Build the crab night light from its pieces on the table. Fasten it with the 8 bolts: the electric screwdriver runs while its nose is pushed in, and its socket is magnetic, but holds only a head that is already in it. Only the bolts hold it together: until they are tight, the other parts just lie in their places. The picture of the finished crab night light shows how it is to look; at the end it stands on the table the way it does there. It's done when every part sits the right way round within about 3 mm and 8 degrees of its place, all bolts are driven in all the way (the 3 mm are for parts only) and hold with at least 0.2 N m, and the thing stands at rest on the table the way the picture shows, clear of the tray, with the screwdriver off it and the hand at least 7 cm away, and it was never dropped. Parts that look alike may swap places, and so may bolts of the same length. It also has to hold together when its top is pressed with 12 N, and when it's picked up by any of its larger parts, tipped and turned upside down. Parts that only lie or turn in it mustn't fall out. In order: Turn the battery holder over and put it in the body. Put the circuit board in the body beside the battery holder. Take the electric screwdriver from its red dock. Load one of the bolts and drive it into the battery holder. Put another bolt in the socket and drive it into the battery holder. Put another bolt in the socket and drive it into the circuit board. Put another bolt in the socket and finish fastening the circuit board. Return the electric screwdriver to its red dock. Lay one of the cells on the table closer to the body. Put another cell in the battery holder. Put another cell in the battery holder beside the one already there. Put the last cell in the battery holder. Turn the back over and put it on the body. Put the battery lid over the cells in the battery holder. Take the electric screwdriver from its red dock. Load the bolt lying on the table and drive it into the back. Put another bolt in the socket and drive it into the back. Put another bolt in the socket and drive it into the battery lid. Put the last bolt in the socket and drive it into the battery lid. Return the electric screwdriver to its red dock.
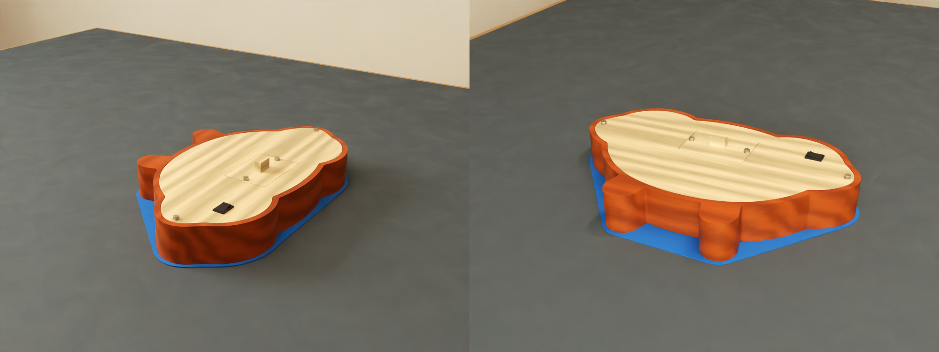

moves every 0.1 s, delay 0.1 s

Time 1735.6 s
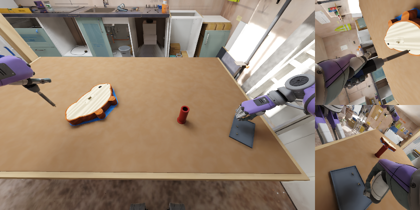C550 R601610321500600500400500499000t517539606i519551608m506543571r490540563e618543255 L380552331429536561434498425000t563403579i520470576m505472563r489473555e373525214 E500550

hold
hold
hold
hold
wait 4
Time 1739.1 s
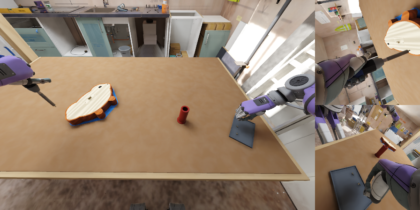C550 R601610321500600500400500499000t517539606i519551608m506543571r490540563e618543255 L380552331429536561434498425000t563403579i520470576m505472563r489473555e373525214 E500550

hold
hold
hold
hold
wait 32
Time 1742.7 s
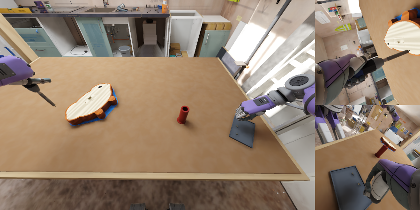C550 R601610321500600500400500499000t517539606i519551608m506543571r490540563e618543255 L380552331429536561434498425000t563403579i520470576m505472563r489473555e373525214 E500550

hold
hold
hold
hold
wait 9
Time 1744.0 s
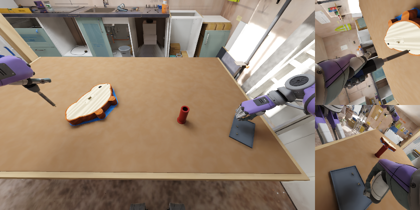C550 R601610321500600500400500499000t517539606i519551608m506543571r490540563e618543255 L380552331429536561434498425000t563403579i520470576m505472563r489473555e373525214 E500550

hold
hold
hold
hold
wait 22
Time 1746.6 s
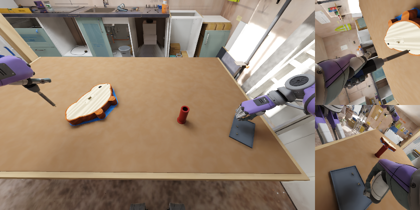C550 R601610321500600500400500499000t517539606i519551608m506543571r490540563e618543255 L380552331429536561434498425000t563403579i520470576m505472563r489473555e373525214 E500550

hold
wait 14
L500496500
L500492500
L500504500
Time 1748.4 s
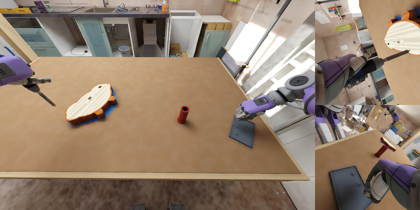C550 R601610321500600500400500499000t517539606i519551608m506543571r490540563e618543255 L380552331429536561434498425000t563403579i520470576m505472563r489473555e373525214 E500550

L500522500
L500533501
L501536501499500500500
L502531501
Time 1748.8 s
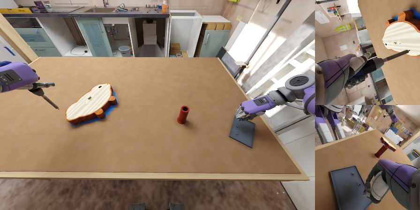C550 R600610321500600500400500499000t517539606i519551608m506543571r490540563e618543255 L380559331429536561434498425000t563403579i520470576m505472563r489473555e373526216 E500550

L501523501
L500516500
L500510499499501499500
L501505499
